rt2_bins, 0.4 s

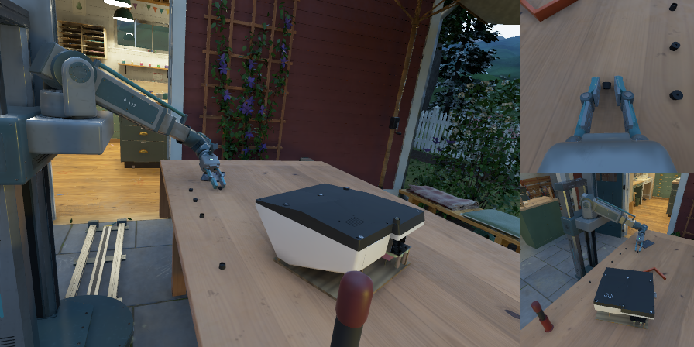R 538 70 782, 22 -80 -55, -96 -26 0, 23. Base. Camera 263 -1073 1163, 35 90 -26, 94 -34 10

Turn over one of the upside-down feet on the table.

0 129 129 127 127 128 128 193 128 128 128
